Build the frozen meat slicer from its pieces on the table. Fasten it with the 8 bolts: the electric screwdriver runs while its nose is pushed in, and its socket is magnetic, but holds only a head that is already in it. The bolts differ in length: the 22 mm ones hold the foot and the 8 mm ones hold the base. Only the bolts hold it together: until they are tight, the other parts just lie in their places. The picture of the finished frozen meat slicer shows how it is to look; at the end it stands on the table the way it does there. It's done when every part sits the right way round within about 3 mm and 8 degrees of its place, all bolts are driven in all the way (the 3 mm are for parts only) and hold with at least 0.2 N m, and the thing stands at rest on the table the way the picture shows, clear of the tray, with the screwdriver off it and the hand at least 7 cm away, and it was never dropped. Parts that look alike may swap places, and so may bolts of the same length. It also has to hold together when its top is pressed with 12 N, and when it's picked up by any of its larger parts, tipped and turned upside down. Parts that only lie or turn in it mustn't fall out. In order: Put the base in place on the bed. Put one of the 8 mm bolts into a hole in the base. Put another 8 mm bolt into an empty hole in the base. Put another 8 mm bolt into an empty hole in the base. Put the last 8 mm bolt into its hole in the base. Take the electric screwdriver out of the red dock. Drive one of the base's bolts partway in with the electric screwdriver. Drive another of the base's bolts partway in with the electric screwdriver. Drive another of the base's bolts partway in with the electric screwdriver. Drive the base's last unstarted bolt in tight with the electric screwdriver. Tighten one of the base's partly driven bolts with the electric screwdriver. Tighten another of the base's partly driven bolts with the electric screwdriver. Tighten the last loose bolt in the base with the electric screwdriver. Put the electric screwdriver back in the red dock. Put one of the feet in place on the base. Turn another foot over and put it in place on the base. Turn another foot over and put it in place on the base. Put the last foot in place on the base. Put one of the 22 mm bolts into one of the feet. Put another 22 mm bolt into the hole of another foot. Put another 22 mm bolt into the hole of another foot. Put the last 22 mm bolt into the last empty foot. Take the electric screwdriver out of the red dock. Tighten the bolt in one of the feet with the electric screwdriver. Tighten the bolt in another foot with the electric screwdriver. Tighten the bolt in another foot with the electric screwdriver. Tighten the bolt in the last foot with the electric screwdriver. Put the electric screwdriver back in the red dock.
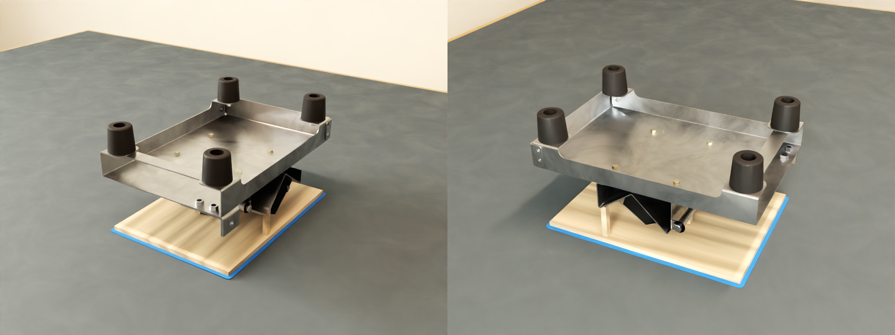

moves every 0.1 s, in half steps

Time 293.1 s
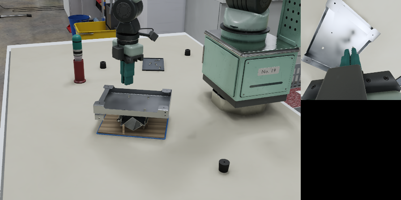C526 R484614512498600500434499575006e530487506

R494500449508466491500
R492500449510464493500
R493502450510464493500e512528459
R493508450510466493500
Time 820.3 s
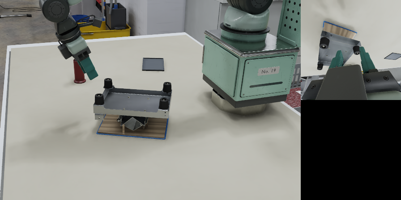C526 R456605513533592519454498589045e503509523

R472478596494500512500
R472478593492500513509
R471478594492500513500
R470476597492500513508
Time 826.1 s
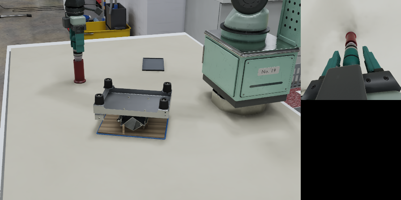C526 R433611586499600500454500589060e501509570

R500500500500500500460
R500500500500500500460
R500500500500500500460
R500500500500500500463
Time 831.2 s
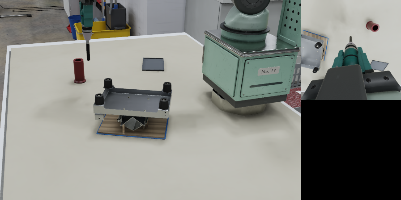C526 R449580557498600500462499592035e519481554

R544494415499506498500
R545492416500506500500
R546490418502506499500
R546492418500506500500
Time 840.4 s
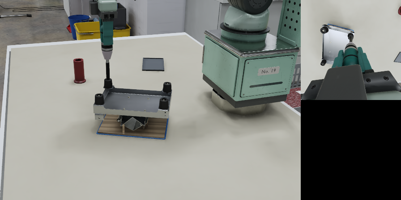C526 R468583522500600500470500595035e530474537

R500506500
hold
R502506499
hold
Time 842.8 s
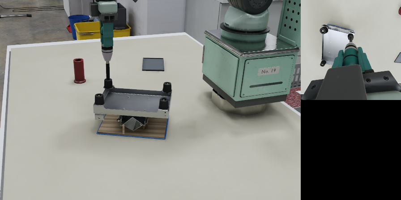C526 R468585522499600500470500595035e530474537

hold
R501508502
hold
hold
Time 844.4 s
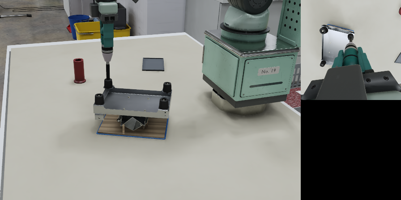C526 R468585522499600500470500595035e530475537

hold
hold
R503508500
hold
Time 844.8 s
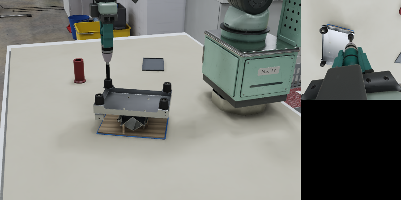C526 R468585522499600500470500595035e530475537

hold
hold
hold
hold
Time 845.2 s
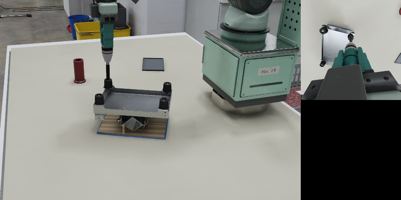C526 R468585522499600500469500595035e530475537

hold
R503508500
hold
hold
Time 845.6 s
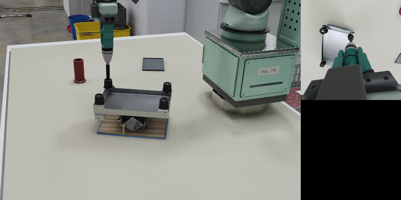C526 R468586522499600500470500595035e530475537

hold
hold
hold
hold
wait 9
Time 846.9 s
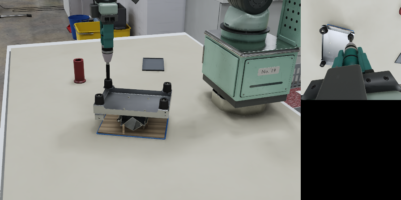C526 R468586522499600500470500595035e530475537

hold
hold
hold
hold
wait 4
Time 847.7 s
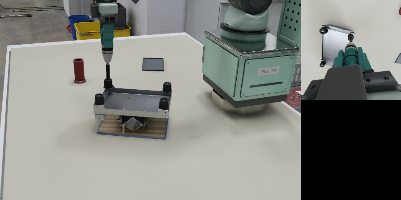C526 R468586522499600500470500595035e530475537

hold
hold
hold
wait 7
R503500500
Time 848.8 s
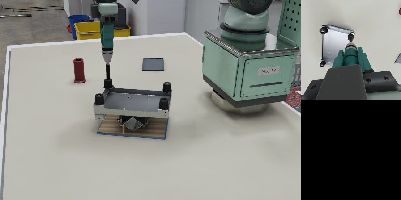C526 R468586522499600500470500595035e530475537

R501480502
R502464499
R500462490
R498472477500496500500
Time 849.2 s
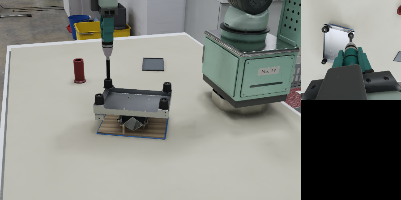C526 R469580521499600500470500595035e532473538

R493482458500492500500
R491490442500490500500
R489498428500488500500
R489500426500486500500
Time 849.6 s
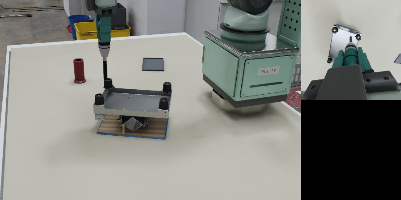C526 R467578510499600500464500593035e531475533

R490500427500486500500
R490500440498490501500
R492502446498492501500
R493506458500492500500
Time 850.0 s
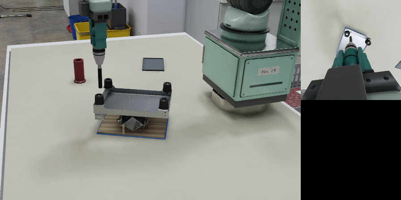C526 R465578496499600500456500590035e528478527

R496512475
R498514491
R500508500
R500502500
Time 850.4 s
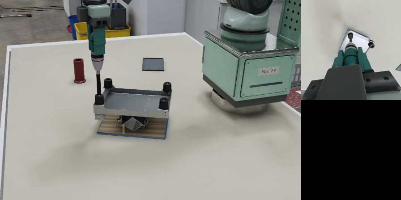C526 R464581493499600500454500589035e526480525

hold
hold
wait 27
R500502500
R501506502
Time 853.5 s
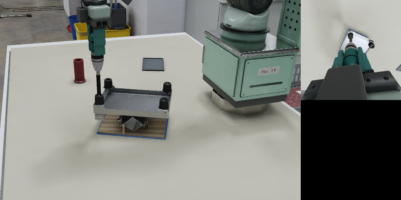C526 R464582493499600500454500589035e526480525

R501510502
R501510502
R501512502
hold
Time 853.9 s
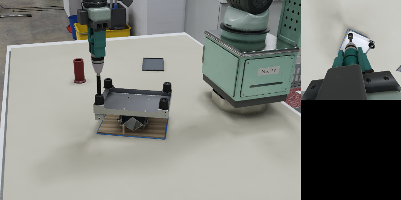C526 R464583493499600500454500589035e526481525

hold
R502506499
hold
R502508499
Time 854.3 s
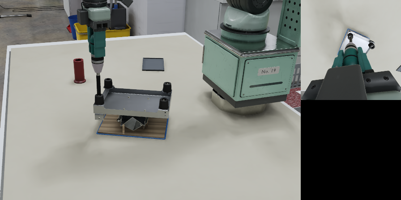C526 R464583493499600500454500589035e526481525

hold
hold
R501506502
hold
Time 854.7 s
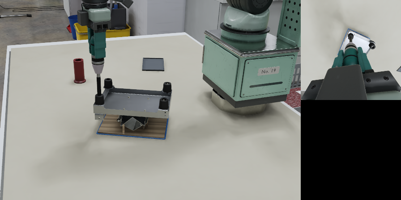C526 R465583493499600499454500589035e526481525

R501508502
hold
hold
hold
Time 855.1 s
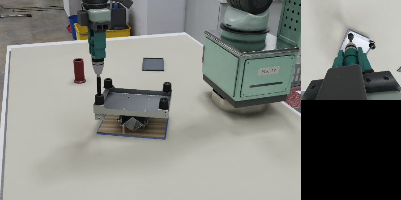C526 R465584493499600499454500589035e526481525

R501508502
hold
hold
hold
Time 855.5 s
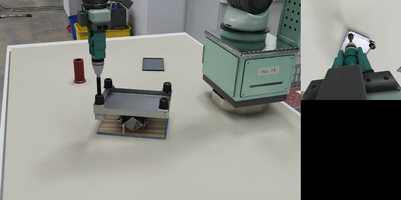C526 R465584493499600499454500589035e525481525

R501508502
hold
hold
hold
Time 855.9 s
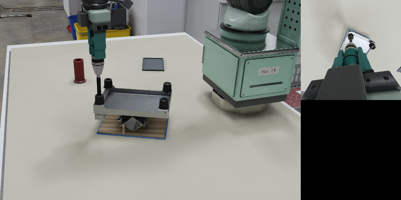C526 R465584493499600499454500589035e525481525

R501508502
hold
hold
hold
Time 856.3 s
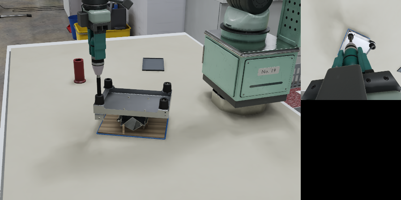C526 R465584493499600499454500589035e525481525

R501508502
hold
hold
hold
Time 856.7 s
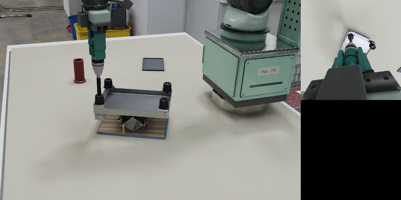C526 R465584493499600499454500589035e525481525

R502508503
hold
hold
hold
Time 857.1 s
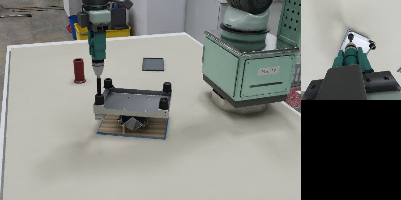C526 R465585493499600499454500589035e525481525

R503508500
hold
hold
R502508503
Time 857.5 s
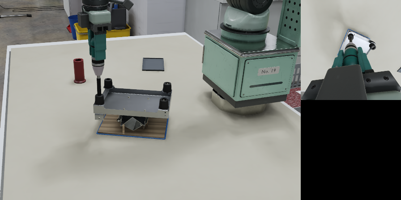C526 R465585493499600499454500589035e525481525

hold
hold
R501508502
hold
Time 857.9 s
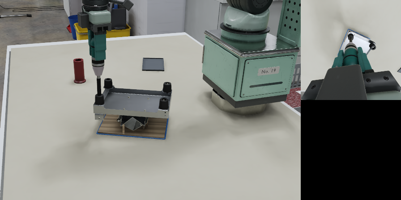C526 R465585493499600499454500589035e525481525

hold
hold
hold
R502508503
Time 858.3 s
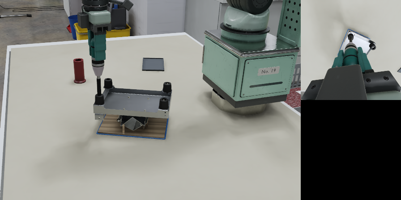C526 R465585493499600499454500589035e525481525

hold
hold
R503508500
hold
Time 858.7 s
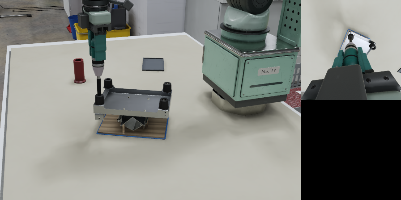C526 R465585493499600499454500589035e525481525

hold
R502508503
hold
hold
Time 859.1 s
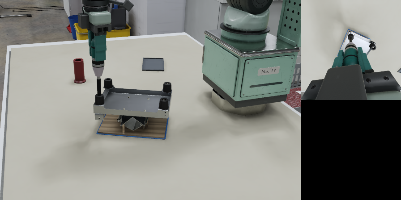C526 R465585493499600499454500589035e525481525

hold
hold
R502508503
hold
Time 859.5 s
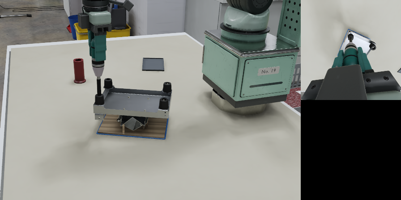C526 R465585493499600499454500589035e525481525

hold
hold
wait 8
R501498502
R501476502
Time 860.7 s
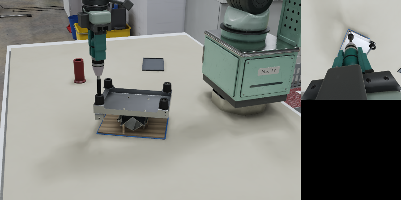C526 R465585493499600499454500589035e525481525

R508464501
R517460500502498499500
R535474496502496499500
R557484492500494500500
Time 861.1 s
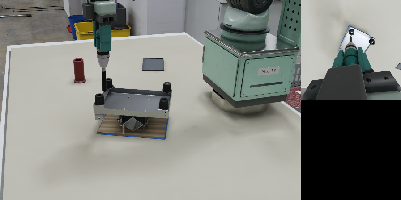C526 R470578492499600500453500588035e530478526

R577492490500492500500
R592496489500490500500
R596496488500490500500
R597498490500490500500
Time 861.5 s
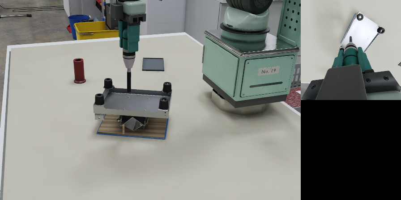C526 R489578490499600500447500585035e541470528

R591498492500490500500
R587498490500490500500
R577500490502490499500
R564502492500492497500
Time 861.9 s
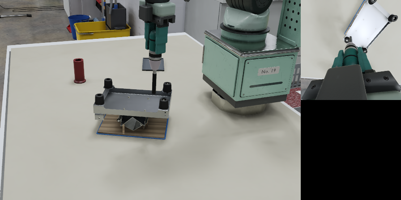C526 R506578488499600500441499581035e551466529

R547506492
R528512494500498500500
R515514496
hold
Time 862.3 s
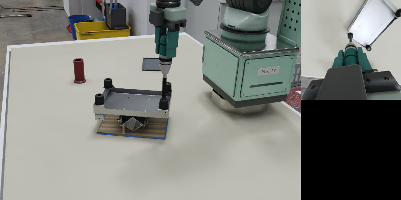C526 R512581487499600500440499580035e553465529

hold
R500498500
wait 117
R502500499
hold
R500500497
hold
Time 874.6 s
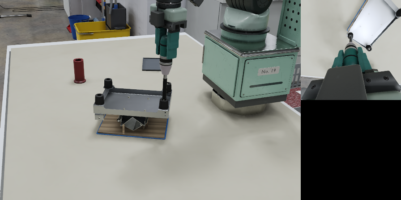C526 R512581487499600500440500580035e553465529

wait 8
R502498499
hold
R502498499
hold
hold
hold
hold
hold
hold
hold
R500502500
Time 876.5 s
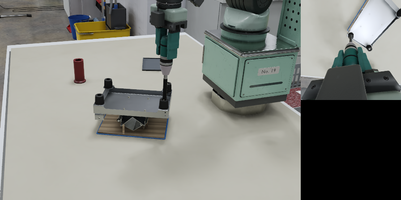C526 R512581486499600500440500580035e553465528

R501506502
R501508502
R500508500
R500510500
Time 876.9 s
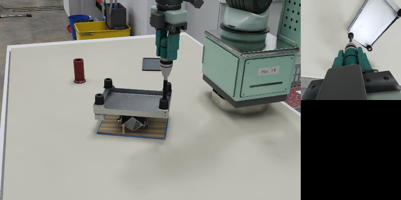C526 R512582487499600500440500580035e552466528

hold
R501504502
hold
R502506499
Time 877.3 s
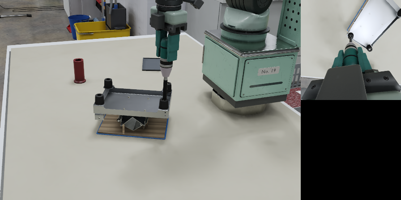C526 R512583487499600500440499580035e552466528

R502508499
hold
hold
hold
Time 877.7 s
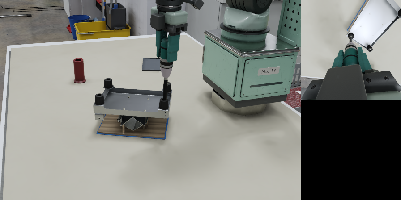C526 R512583486499600500440499580035e552466528

hold
hold
R500506500
hold
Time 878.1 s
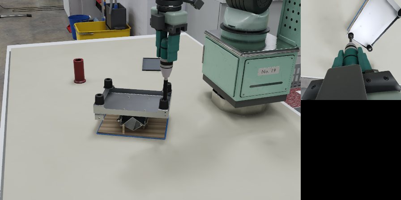C526 R512583487499600500440499580035e552466528

R500508500
hold
hold
R501506502
